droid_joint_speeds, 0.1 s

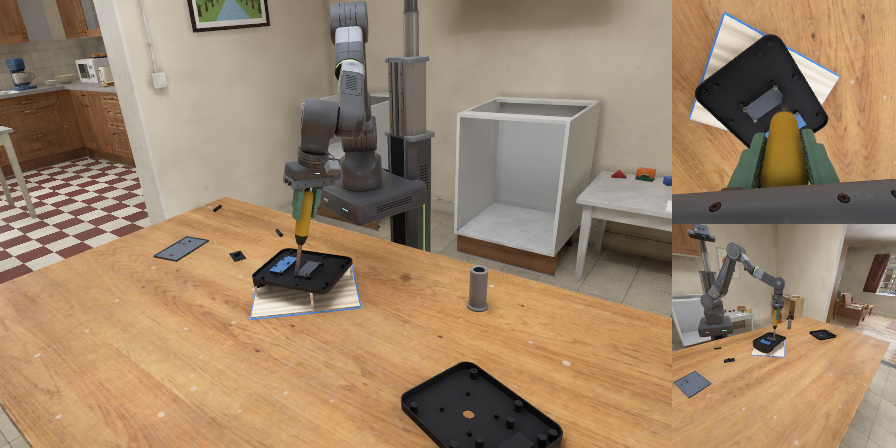R joints -54 43 70 -15 68 -34, 488 396 225, 18 -15 -97, 98 8 17, 34. Torso joints 449. Base. Camera 930 1305 630, -46 -79 -40, -85 53 -8

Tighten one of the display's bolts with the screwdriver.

[0.18, 0.02, -0.14, 0.28, 0.11, -0.31, 1.00, 0.000, 0.000, 0.000, 0.00]
